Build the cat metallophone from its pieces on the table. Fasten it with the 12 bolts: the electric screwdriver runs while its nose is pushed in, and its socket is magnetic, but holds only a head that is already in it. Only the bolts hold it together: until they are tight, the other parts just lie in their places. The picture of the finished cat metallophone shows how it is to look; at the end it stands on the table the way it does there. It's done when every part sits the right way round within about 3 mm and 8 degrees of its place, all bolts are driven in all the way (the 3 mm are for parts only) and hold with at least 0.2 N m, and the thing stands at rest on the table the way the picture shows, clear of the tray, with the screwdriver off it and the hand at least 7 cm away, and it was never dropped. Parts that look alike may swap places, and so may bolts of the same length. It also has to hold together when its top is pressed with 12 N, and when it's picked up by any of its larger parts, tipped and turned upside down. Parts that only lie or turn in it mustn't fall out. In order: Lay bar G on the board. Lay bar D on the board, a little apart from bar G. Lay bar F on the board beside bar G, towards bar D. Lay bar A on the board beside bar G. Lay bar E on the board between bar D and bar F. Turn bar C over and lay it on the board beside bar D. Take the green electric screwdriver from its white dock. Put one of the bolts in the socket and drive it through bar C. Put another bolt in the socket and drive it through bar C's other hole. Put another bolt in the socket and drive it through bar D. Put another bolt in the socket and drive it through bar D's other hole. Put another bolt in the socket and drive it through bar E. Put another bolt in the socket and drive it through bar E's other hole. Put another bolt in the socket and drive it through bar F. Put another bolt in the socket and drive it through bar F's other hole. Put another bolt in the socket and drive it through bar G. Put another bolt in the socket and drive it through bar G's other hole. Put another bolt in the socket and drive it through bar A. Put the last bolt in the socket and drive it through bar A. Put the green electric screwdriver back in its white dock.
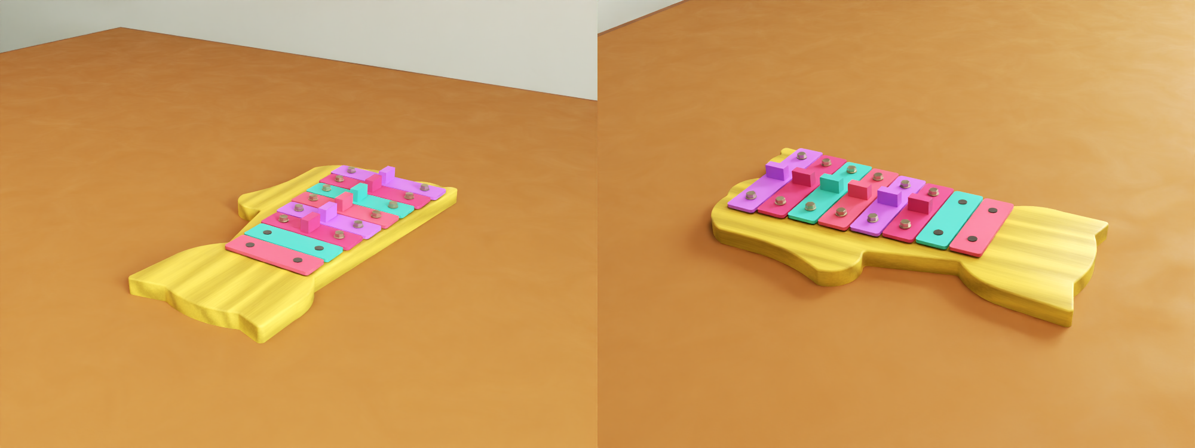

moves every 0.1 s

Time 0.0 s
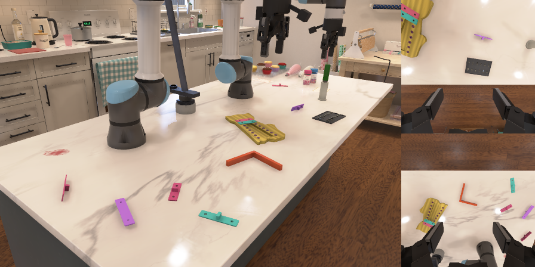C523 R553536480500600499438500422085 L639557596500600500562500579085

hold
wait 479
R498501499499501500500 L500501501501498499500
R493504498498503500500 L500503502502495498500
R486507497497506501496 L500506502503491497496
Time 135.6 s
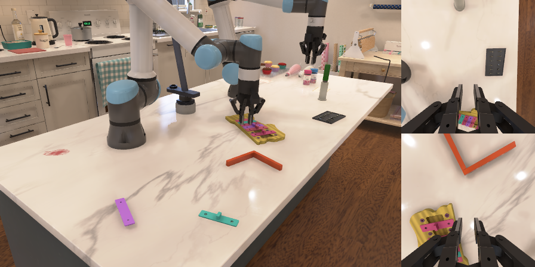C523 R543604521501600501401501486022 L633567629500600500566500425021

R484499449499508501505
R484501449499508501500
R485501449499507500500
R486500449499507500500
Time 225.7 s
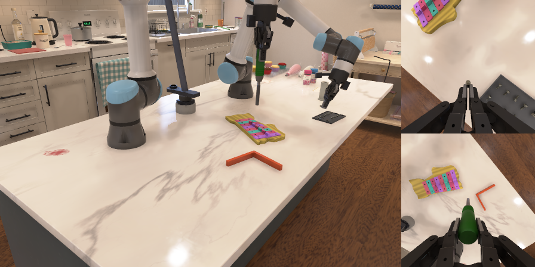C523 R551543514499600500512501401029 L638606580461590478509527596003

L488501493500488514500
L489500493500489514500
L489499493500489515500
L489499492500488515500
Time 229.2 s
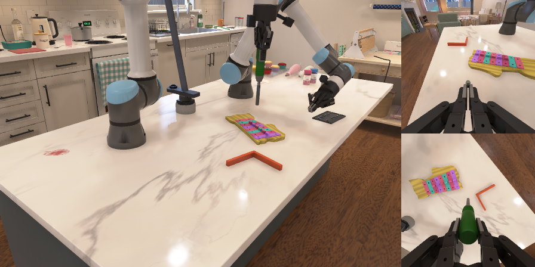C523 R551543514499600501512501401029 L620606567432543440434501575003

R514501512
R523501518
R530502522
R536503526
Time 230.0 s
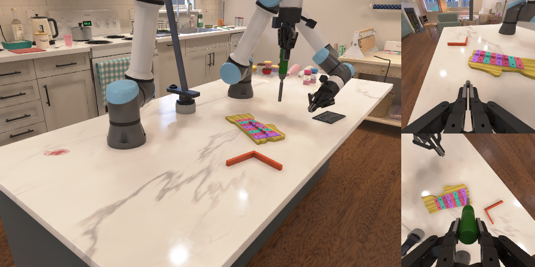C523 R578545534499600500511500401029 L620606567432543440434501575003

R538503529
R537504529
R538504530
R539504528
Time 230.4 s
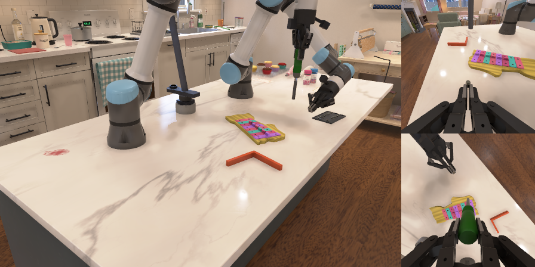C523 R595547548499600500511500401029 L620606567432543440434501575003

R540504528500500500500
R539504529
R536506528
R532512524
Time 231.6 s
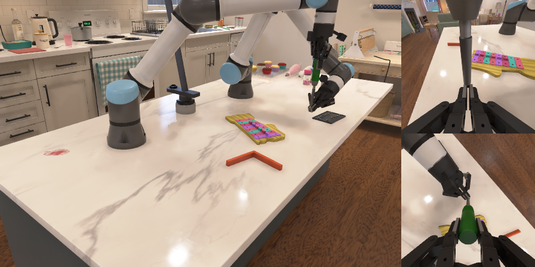C523 R618559566499600500511500401029 L620606567432543440434501575003

hold
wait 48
R499501499
R497502498
R497502498
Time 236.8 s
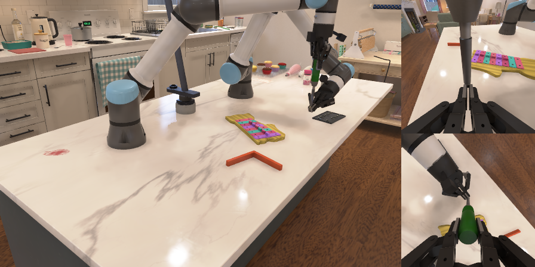C523 R618560565499600500511500401029 L620606567432543440434501575003

R499502500
R500502501
R500501502
R500502501 L500500500
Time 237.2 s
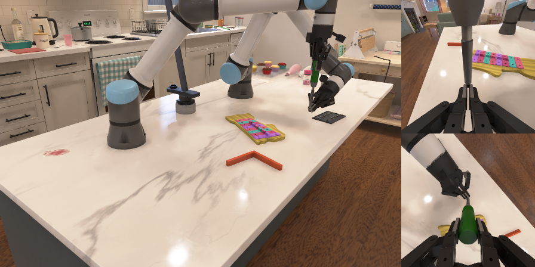C523 R617560565499600500511500401029 L620606567432543440434501575003

R500502500
hold
hold
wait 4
R500501500500502500500
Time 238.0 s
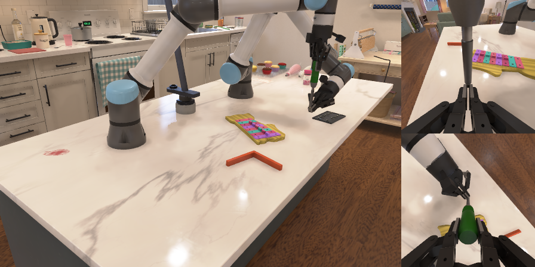C523 R617561565499600500511500401029 L620606567433544440434501575003

R500501500500506500500
R500501500500510500500
R500501500500511500500
R500501500500511500500
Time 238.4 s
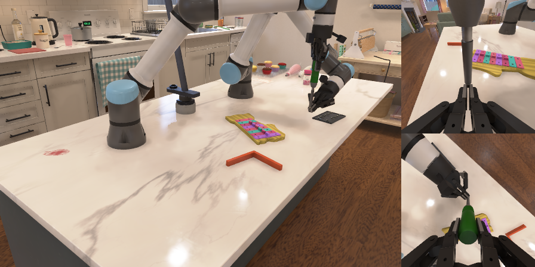C523 R617561565499600500499500400029 L620606567433544440434501575003

R500500500500511500500
R500499500500511500500
R500499500500511500500
R500499500500512500500
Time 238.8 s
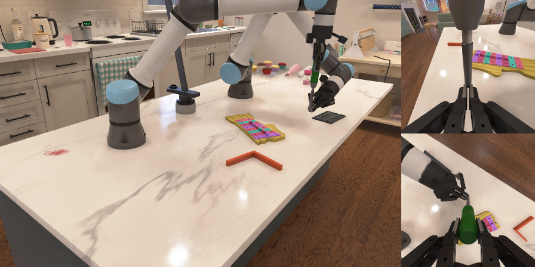C523 R617561565499600500484500401029 L620606567432543440434501575003

R500499499500511500500
R500499499500511500500
R500499500500511500500
R500499500499511500500
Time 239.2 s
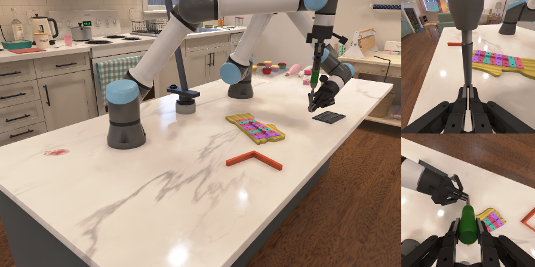C523 R617561565499600501467500406029 L620606567432543440434501575003

R500499500499511500500
R500499500500511500500
R500499500500511500500
R500499500500511500500
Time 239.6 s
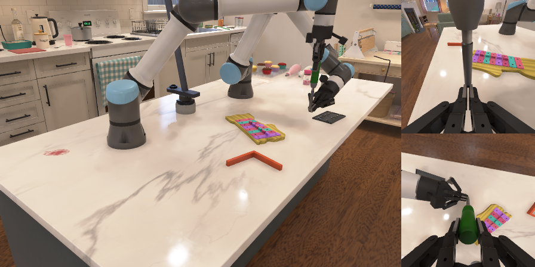C523 R617561565499600501450500414029 L620606567432543440434501575003

R500499500499511500500
R500499500499511500500
R500499500500512500500
R500499500500511500500
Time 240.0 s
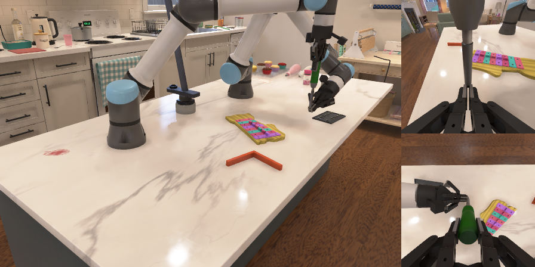C523 R617561566500600501437500422029 L620606567432543440434501575003

R500499500500511500500
R500499500499511500500
R500499500500511500500
R500499500500511500500
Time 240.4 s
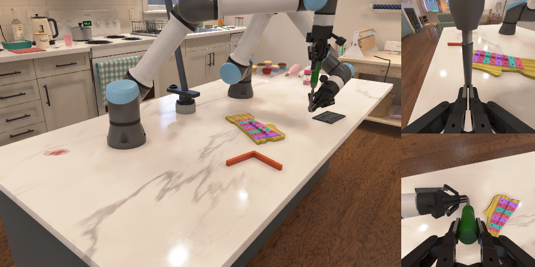C523 R617561566500600501425500434029 L620606567432543440434501575003

R500499500500511500500
R500499500499509500500
R500499500500505500500
hold
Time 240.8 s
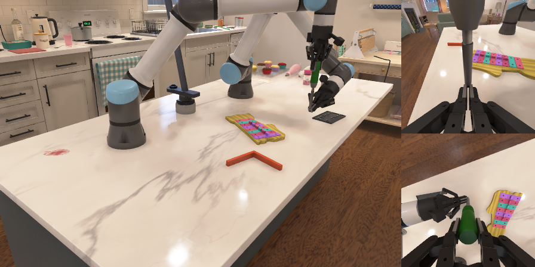C523 R617561566500600501416500446029 L620606567432543440434501575003

hold
hold
hold
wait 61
L500500500500499500514
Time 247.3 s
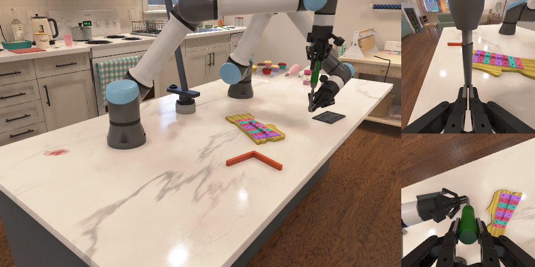C523 R617561566500600501416500446029 L620606567432543440434501575005

L500500500500499500506
L500500500500500500500
hold
hold
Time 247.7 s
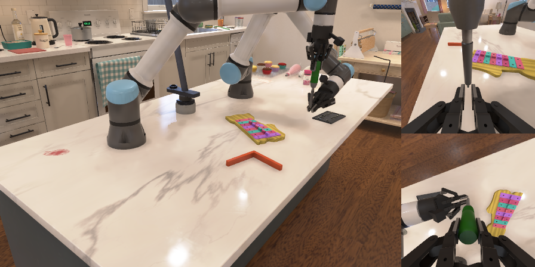C523 R617561566500600501416500446029 L620606567433543440434501575012

L504497504
L509494508
R500494500 L516493513504497500500
R498488499 L520494515508493500500
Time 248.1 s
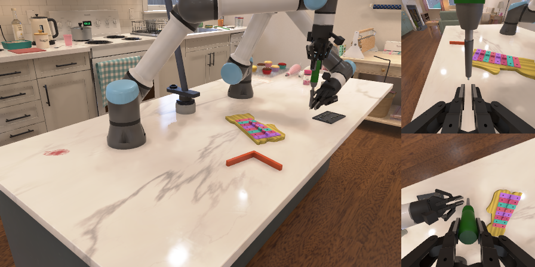C523 R617559566500600501416500446029 L625604572435546439431498573012

R488488494 L519496514511490500500
R476493487 L515499510514489500500
R466499480 L514502508515488500500
R459504476 L513503508514488500500
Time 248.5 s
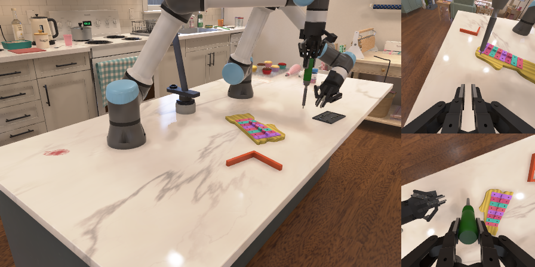C523 R608558560500600501416501446029 L632603576444556439421486560012

R456507476 L512504509514488500500
R456506477 L512503509515488499503
R457506477 L512503508515489499500
R457505475 L512503509514488500500
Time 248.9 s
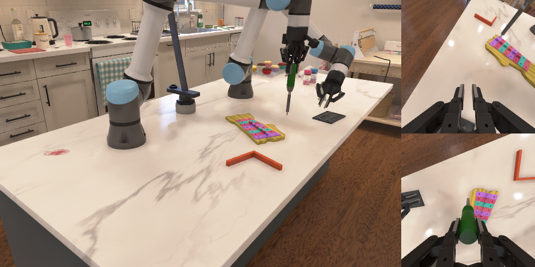C523 R589561550500600501416501446029 L637605580454569444413475541015

R456505475 L513503509514488500496
R457505477 L513503509515488499500
R456506478 L512502508515488499500
R457507479 L512502508515488500500
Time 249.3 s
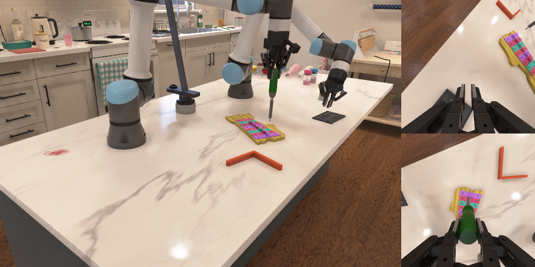C523 R567564538500600501416501446029 L643606584464581454407467515011

R465516483 L513502509515488500500
R476526488 L512502509514489499500
R488526493 L512502508514489499500
R497519497 L512503509515488500500
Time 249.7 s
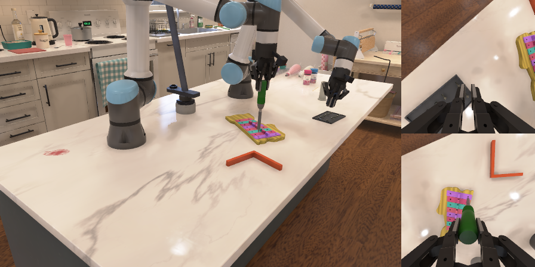C523 R558574533500600501416501446029 L648607588471589465406467494011

R500511500 L512503510515488500500
R500506500 L513503509514489500500
R501503500 L513503509514489500500
L513502510515488499503
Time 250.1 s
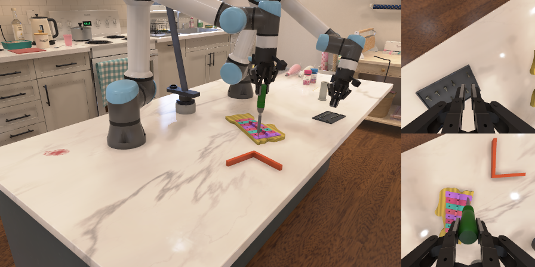C523 R559577533500600501416500446029 L655608593475595482410470467011

L512501509515488499503
L512502509514489500495
L513502510514489500500
L513502509515488500500
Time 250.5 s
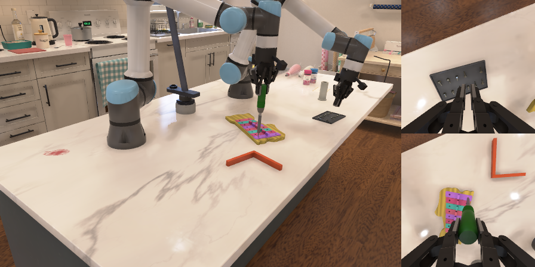C523 R559577533500600501416500446029 L660609597477597496417478449009

L512503509515488500500
L511504509514489500500
L510507510514489500500
L509511511514489500500
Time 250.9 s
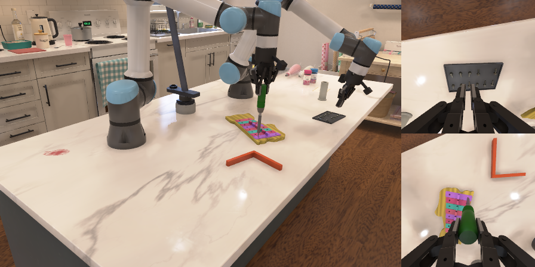C523 R559577533500600501416500446029 L665612601476596515429493430009

L505518511511492500500
L500523510508495500500
L497520507504497500500
L497514504
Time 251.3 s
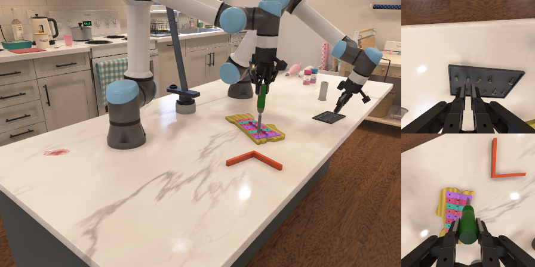C523 R559577533500600501416500446029 L665619605474594522435500424009

L498506502
hold
L500500500
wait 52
L500501500
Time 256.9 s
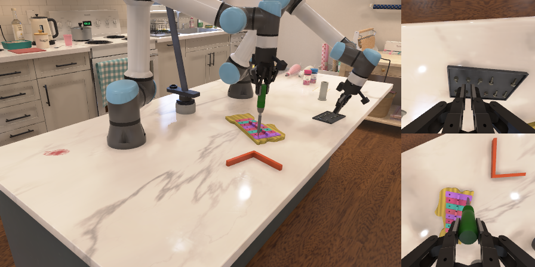C523 R559577533500600501416500446029 L665621606474594522435500424009

R500500500 L500503500500501500500
R501500500 L499504501
R501500500 L499504501500501500500
R500500500 L499504501
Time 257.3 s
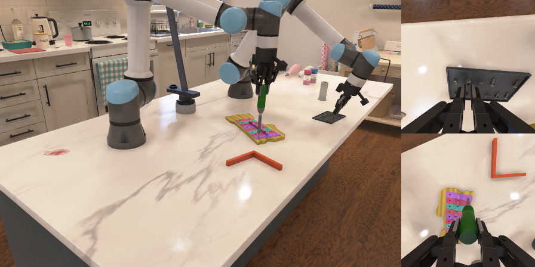C523 R559578533500600501416500446029 L664623606474594523434500425009

L499504501
R500501500 L500503501
hold
hold
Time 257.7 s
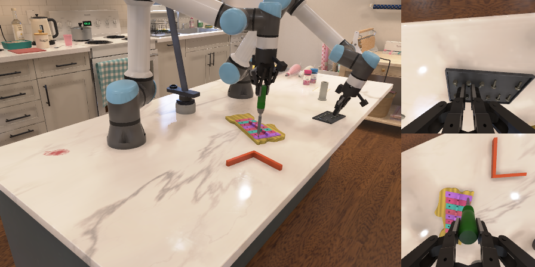C523 R559578533500600501416500446029 L664624606474594523434500425009

R500500499 L500500500500501500491
hold
R500500500
R500501501
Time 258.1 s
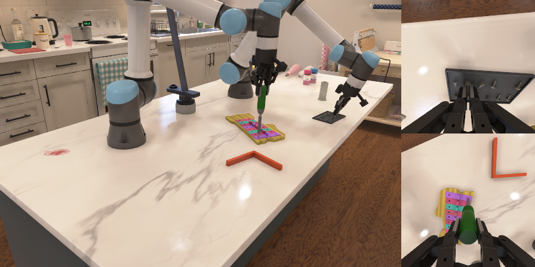C523 R559578533500600501416500446029 L664624606474594523433500426003

hold
R500501500
hold
hold
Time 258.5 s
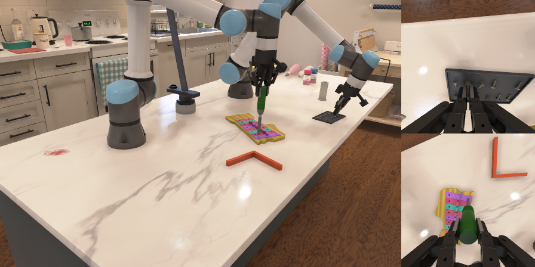C523 R559579533500600501416500446029 L664624606475594523433500426003

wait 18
R500500500
R500501499
R500501500
R500501500
R500501500
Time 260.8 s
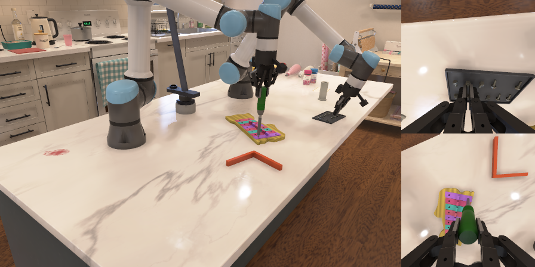C523 R559580533500600501416500446029 L664624606475594523433500426003

R500501500
hold
R500500500
R500500500
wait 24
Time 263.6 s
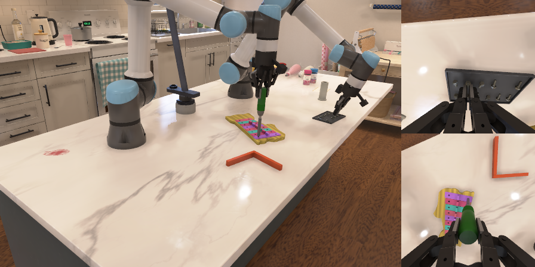C523 R559580533500600501416500446029 L664624606475594523433500426003

R500501500 L500495500
R500502500 L500487500
R500504500 L498475498499500499500
R500506500 L496465496497502499500
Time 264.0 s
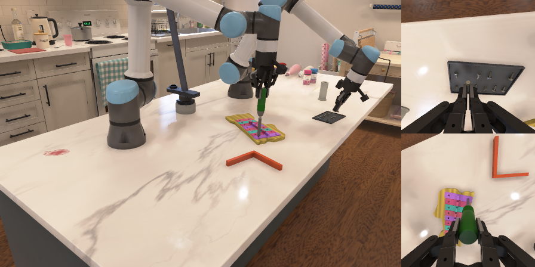C523 R559581533500600501416500446029 L664616606476595522433500426003

R500506500 L492465492492505498500
L486475489488508497500
L483486487486509496500
R499505500 L483493486485509495500
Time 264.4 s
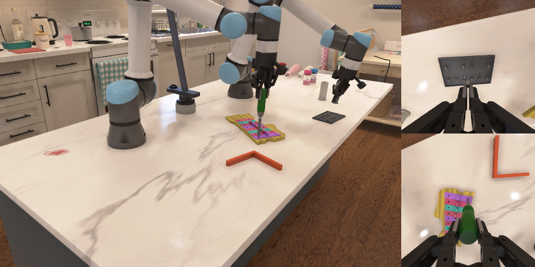C523 R559581533499600501416500446029 L658606601483598507424491436003

L483498485485509495500
L483500485484510495500
R500505500 L483501486484510495500
L482501487484510495500
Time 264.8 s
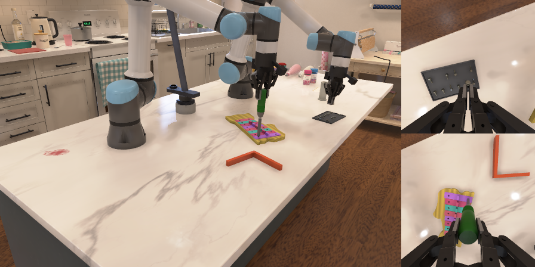C523 R559582533500600501416500446029 L651606595489599489415485449003

L482501487485510496500
R499505500 L482501487485509496500
L483500486484509496500
R500505500 L483500486484510496500
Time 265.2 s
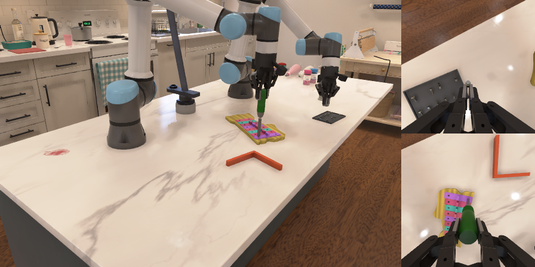C523 R559582533500600501416500446029 L642606588493594465407481468003

R500505500 L483500486484510495500
L483501485484509495500
L482501485485509496500
L482501485485510496500
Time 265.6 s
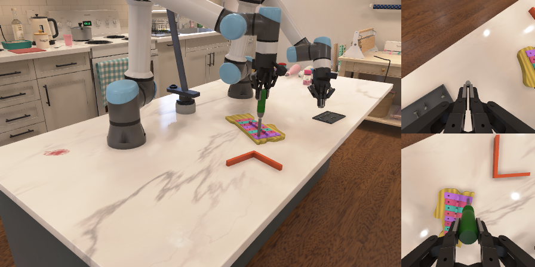C523 R559582533500600501416500446029 L635606581494584446402484486003

L482501485484510496500
L482501486484510496500
L482501486484510496500
L481501486484510496500
